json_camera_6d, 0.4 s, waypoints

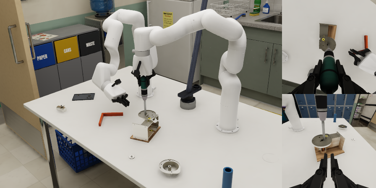R -91 47 1846, 67 54 -52, -73 32 -61, 8. L 15 -64 1698, 5 91 42, -94 -11 33, 33. Camera 953, -5 -91 -42
{"right": {"position": [-0.091, 0.047, 1.846], "rotation": [0.164, -0.784, -0.599, -0.727, 0.315, -0.610], "gripper": 0.008}, "left": {"position": [0.015, -0.064, 1.698], "rotation": [-0.347, 0.407, -0.845, -0.937, -0.106, 0.334], "gripper": 0.033}}

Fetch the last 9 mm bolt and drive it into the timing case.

{"right": {"position": [-0.091, 0.047, 1.846], "rotation": [0.163, -0.783, -0.600, -0.727, 0.315, -0.610], "gripper": 0.009}, "left": {"position": [0.016, -0.059, 1.701], "rotation": [-0.347, 0.407, -0.845, -0.937, -0.111, 0.332], "gripper": 0.000}}
